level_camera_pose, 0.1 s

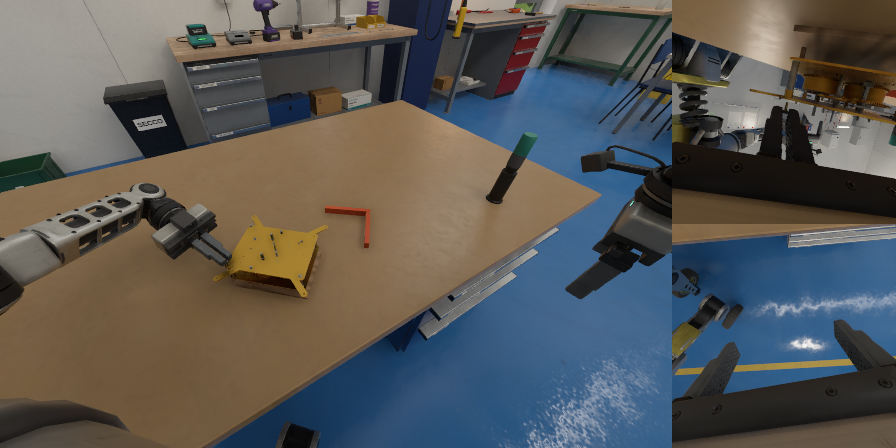R 382 309 220, 0 100 0, 78 0 63, 108. L -231 412 315, 82 32 -48, 50 0 86, 6. Base. Head 14 45. Camera 504, 0 71 71, 100 0 0
R596577305500600500578500563108 L442603329582532452550500586006 B500500500 E500500

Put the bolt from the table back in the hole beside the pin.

L442603328582532452550500586000
